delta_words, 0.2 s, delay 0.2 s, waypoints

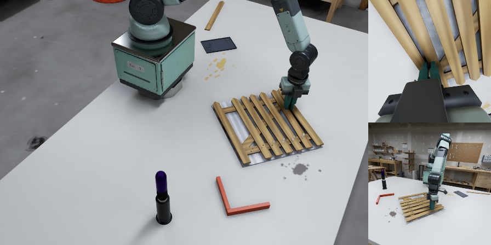R 398 925 981, -1 100 1, -100 -1 -3, 8. Camera 958, 0 72 69, 100 0 0

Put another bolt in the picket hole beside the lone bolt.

R up 8 tipnear 1 close 2
